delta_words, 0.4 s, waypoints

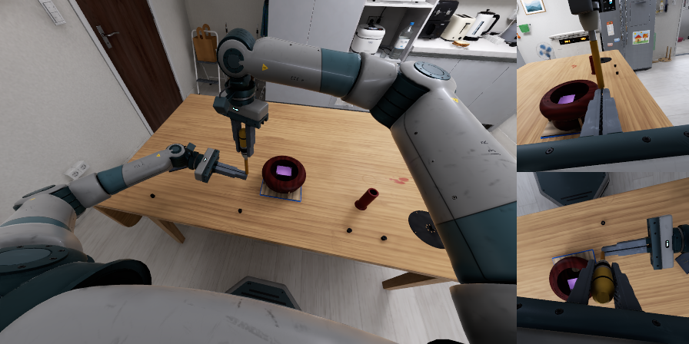R -42 378 394, -1 100 -1, -85 0 53, 29. L -53 515 397, 96 21 -20, -20 0 -98, 2. Base. Camera 1426, 0 78 63, 100 0 0

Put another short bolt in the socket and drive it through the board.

R down 4 away 2 tipaway 0 close 10 L right 0 close 2 B500500500
